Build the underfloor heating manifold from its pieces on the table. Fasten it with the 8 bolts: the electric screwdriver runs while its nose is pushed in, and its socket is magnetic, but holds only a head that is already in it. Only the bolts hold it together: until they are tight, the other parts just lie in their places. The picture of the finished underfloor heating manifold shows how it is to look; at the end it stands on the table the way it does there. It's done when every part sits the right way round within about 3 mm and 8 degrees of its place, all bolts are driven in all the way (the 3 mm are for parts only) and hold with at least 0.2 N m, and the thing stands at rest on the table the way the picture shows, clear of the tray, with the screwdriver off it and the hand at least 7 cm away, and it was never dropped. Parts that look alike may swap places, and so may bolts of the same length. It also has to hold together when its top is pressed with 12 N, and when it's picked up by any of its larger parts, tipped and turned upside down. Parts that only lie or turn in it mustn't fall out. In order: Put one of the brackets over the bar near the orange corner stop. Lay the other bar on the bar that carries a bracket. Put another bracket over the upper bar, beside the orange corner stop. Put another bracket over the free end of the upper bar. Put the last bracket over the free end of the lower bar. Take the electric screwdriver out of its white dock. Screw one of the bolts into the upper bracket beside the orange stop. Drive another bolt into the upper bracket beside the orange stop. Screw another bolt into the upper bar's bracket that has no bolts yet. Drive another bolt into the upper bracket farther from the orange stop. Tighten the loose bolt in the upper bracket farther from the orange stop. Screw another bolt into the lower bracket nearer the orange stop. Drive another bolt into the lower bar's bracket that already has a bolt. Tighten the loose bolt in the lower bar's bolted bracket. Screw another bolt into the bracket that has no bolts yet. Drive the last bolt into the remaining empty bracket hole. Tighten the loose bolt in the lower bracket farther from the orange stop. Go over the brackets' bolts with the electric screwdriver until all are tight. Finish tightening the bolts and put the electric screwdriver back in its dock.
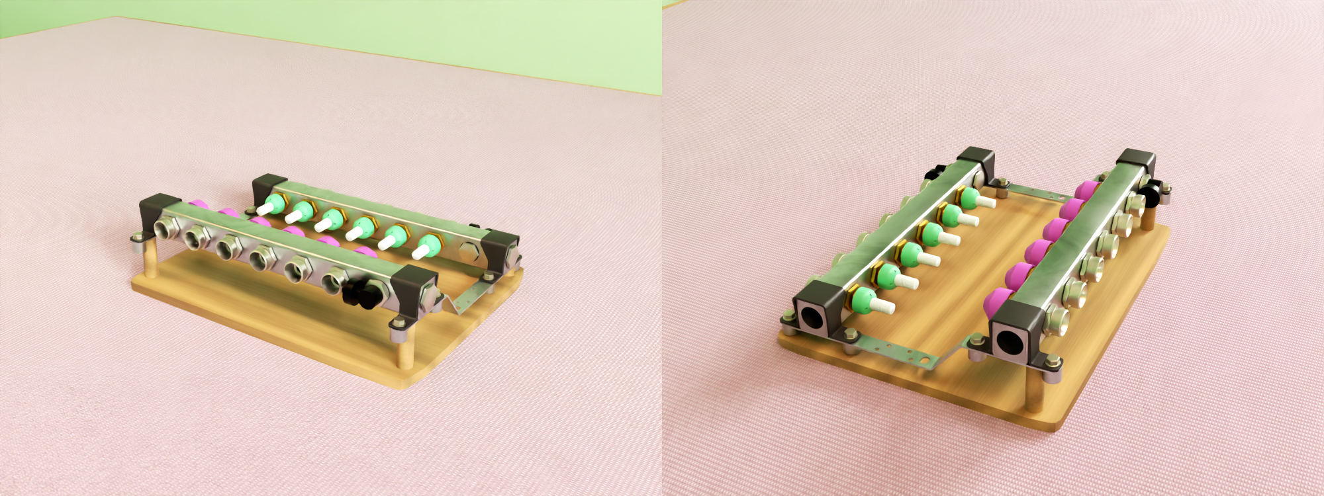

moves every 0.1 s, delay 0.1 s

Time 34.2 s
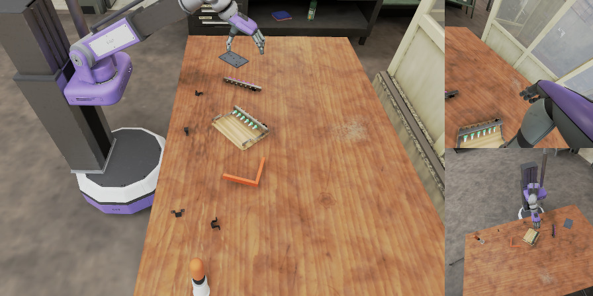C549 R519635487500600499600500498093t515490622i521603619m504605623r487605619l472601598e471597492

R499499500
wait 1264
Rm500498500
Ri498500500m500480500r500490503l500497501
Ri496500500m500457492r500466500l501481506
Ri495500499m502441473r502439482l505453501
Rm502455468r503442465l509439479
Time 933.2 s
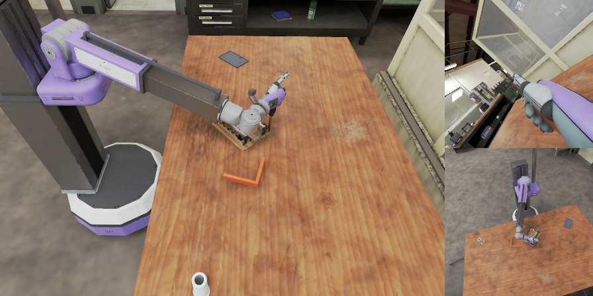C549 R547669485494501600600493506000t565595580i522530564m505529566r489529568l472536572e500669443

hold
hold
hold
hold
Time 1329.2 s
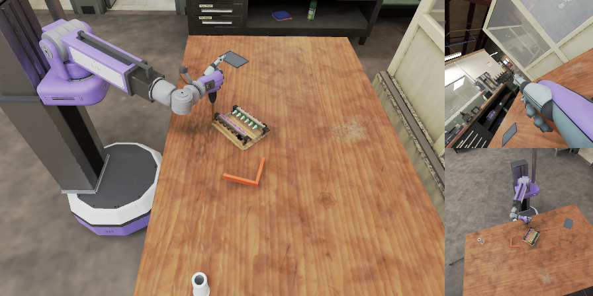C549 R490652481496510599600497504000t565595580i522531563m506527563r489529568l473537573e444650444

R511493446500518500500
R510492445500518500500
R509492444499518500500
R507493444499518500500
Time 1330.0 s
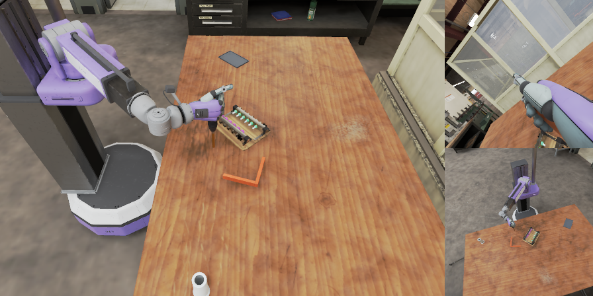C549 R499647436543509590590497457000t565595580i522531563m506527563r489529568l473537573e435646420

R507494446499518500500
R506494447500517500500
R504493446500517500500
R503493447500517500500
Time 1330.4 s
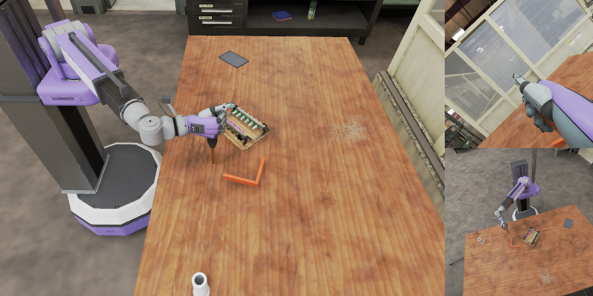C549 R503645413563509577578497437000t565595580i522531563m506527563r489529568l473537573e433644411

R502494447500517500500
R501495445500517501500
R501495445499517501500
R502495446499517500500
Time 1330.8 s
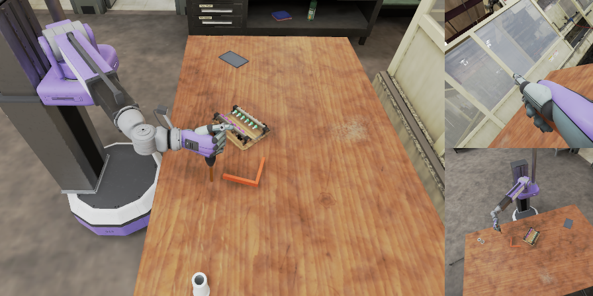C549 R504643390579509561562497421000t565595580i522531563m506527563r489529568l473537573e432642401

R502495447500517500500
R501494446500516500500
R499494445500516501500
R498494444500517501500
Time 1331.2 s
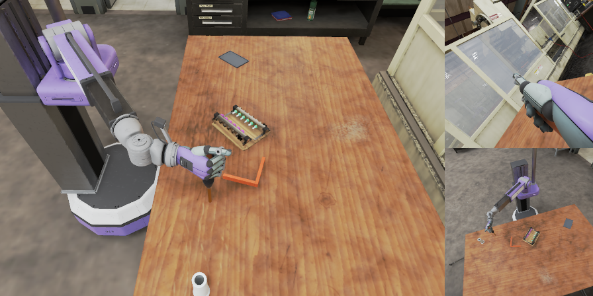C549 R505641367590508543543497410000t565595580i522531563m506527563r489529568l473537573e434641391

R497493444500517501500
R496493445500517500500
R496493448500516500500
R497493448500516501500
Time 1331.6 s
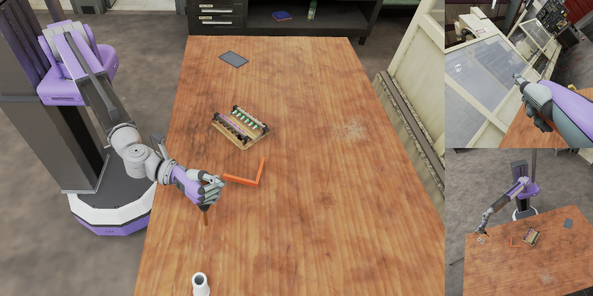C549 R505638344597508522523497403000t565595580i522531563m506527563r489529568l473537573e435639380

R497493448499516501500
R496493447500516501500
R494494448500516501500
R493494451500516500500
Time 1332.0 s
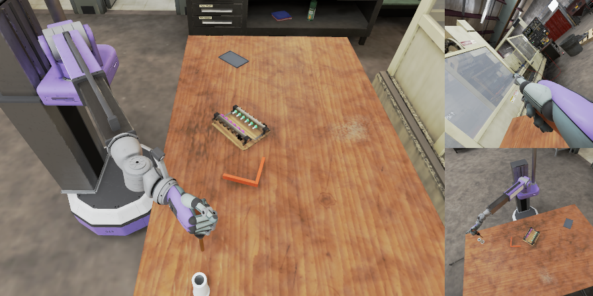C549 R503636318600508499499497400000t565595580i522531563m506527563r489529568l473537573e439637369

R494499461500513500500
R496506472500510501500
R498511485500506501500
R500512495
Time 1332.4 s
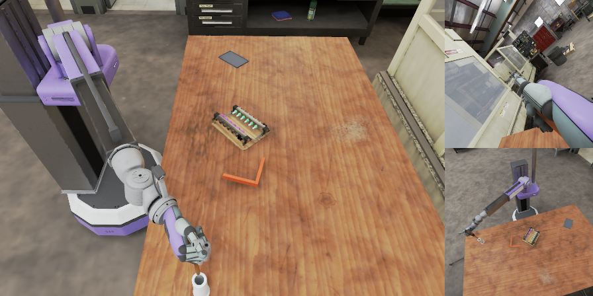C549 R502638308599508488488497401000t565595580i522531563m506527563r489529568l473537573e442638362

R500508501
hold
hold
hold
hold
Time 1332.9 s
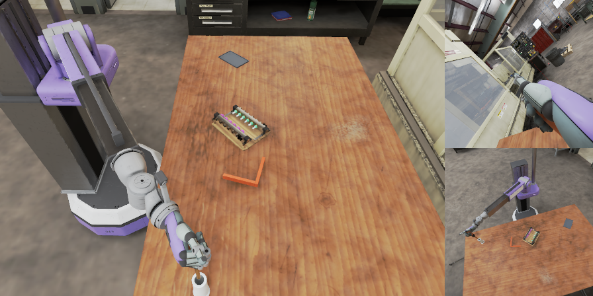C549 R502640307599508487488497401000t565595580i522531563m506527563r489529568l473537573e442640363

R500498501500500501500
hold
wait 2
R499499501500500501500
hold
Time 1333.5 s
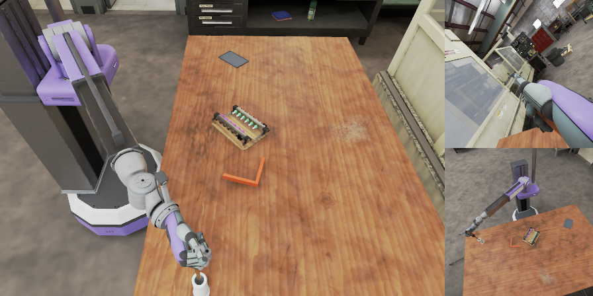C549 R502640307599508487487497401000t565595580i522531563m506527563r489529568l473537573e442640362

hold
hold
R499498502
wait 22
R500502501
R500506502
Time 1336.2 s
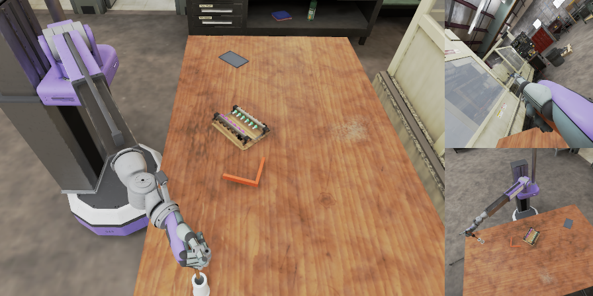C549 R502640307599509487487497401000t565595580i522531563m506527563r489529568l473537573e442641362

R501512501
R501517500
R500525500
R499532502
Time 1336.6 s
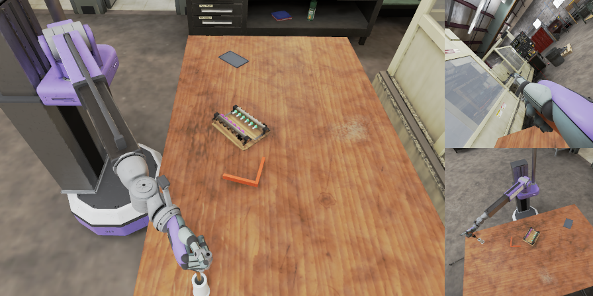C549 R502648307599509487488497401000t565595580i522531563m506527563r489529568l473537573e443647362

R499535502
R500535502
R500531501
R500527501
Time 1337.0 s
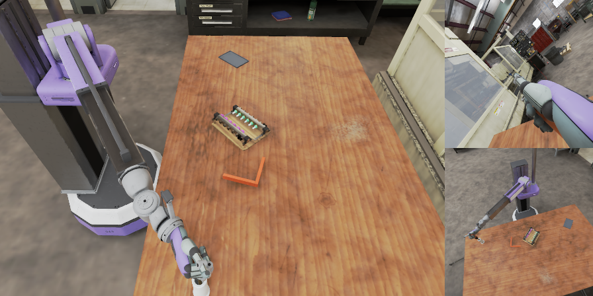C549 R502661307599509487488497401000t565595580i522531563m506527563r489529568l473537573e443660362

R499519501
R499513502
R499508502
R499507502501500501500
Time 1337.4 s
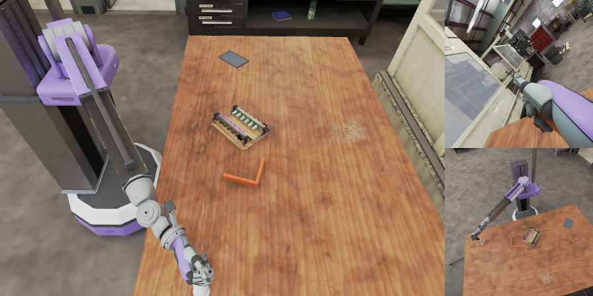C549 R502669307599509487488497401000t565595580i522531563m506527563r489529568l473537573e443666362

hold
R500501501
hold
hold
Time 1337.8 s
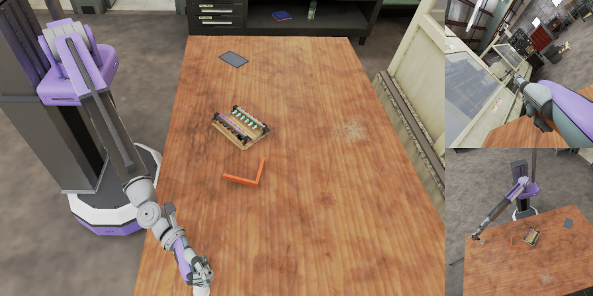C549 R502671307599509488488498401000t565595580i522531563m506527563r489529568l473537573e443666362

hold
hold
R500500501500500499500i500501499m500503497r500501498l500500499
Ri499510523m499511525r500512522l499510512
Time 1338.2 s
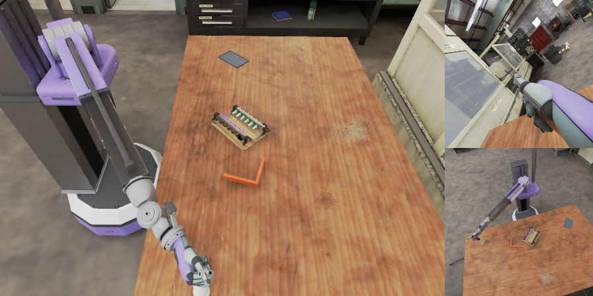C549 R502671308599510488488498401000t565595580i522531563m506527564r489529568l473537573e443667362

Ri500537544m499539547r498538539l497526521
Ri502555542m499562547r497551537l495533520
R500499501m500553528r497542521
Rt499501500i501523506m500530507r499526506l498513503
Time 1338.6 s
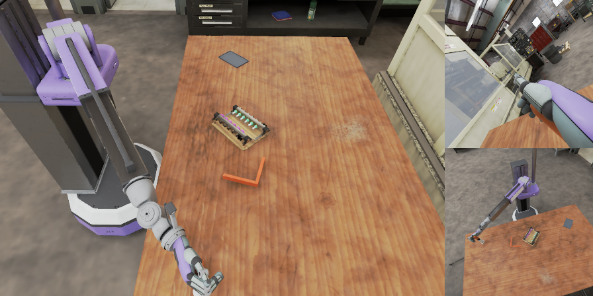C549 R502671308599510488488498401000t565595580i523579609m505581615r487575609l468568595e443667362

Ri500510501m500512501r500511502l499509501
Ri500504500l499506500
R498499500r500502500l499504500
R494499499
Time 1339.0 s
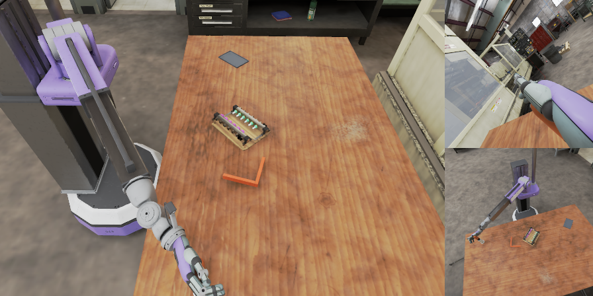C549 R502671308599510488488498401000t565595580i523588610m505593616r487587611l467577596e442667362

R487498497
R478497494
R471496491
R468496489
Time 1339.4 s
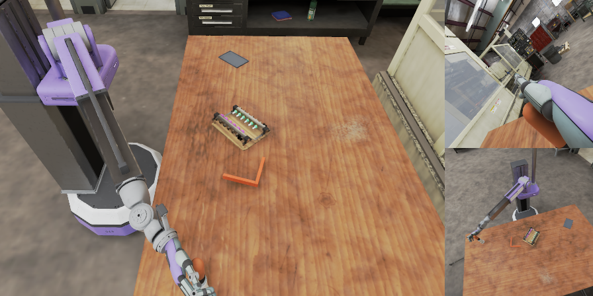C549 R494671305599509487488498401000t564596580i523588609m505593616r487587611l467577596e435666360

R468496490
R468496490
R472496491
R480497494
